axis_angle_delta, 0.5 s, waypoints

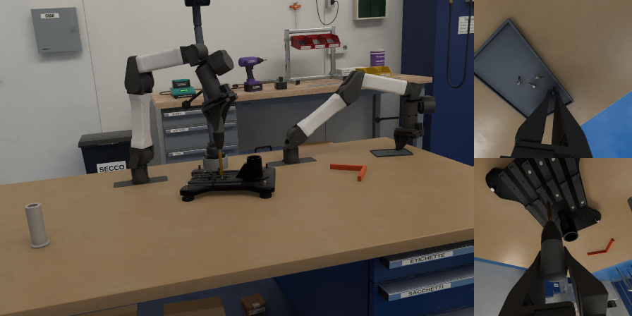R 270 -31 978, 25 32 -91, -79 61 0, 37. L 107 757 775, 0 0 -100, -48 88 0, 11. Camera 1686 -300 1251, -94 22 -26, 24 97 -6

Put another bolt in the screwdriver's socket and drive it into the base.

right position: 0.2 0.2 0.0; rotation: -0.79 0.61 -0.01 0.1; gripper: 2.7
left position: 0.0 0.0 0.0
